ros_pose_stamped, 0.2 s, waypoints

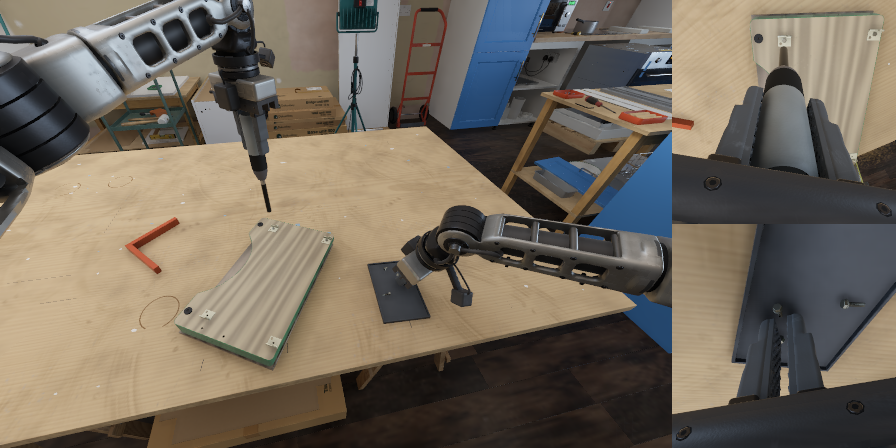R 474 -118 22, 26 22 -94, -64 76 0, 7. L 589 195 265, 0 0 -100, -50 -87 0, 32. Base. Head 4 42. Camera 124 6 487, 74 5 -67, 7 -100 0
right_pose: {position: {x: 0.4742, y: -0.1179, z: 0.0218}, orientation: {x: -0.338, y: 0.925, z: 0.058, w: 0.161}}
right_gripper: {position: 0.0075}
left_pose: {position: {x: 0.5890, y: 0.1951, z: 0.2647}, orientation: {x: 0.966, y: -0.259, z: -0.001, w: 0.000}}
left_gripper: {position: 0.0319}
base: {forward: 0.0000, left: 0.0000, turn_left: 0.000}
head: {pan: 0.069, tilt: 0.732}

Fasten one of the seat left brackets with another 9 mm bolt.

right_pose: {position: {x: 0.4741, y: -0.1179, z: 0.0178}, orientation: {x: -0.338, y: 0.925, z: 0.057, w: 0.162}}
right_gripper: {position: 0.0087}
left_pose: {position: {x: 0.5888, y: 0.1950, z: 0.2658}, orientation: {x: 0.966, y: -0.259, z: -0.001, w: 0.000}}
left_gripper: {position: 0.0000}
base: {forward: 0.0000, left: 0.0001, turn_left: 0.000}
head: {pan: 0.067, tilt: 0.733}
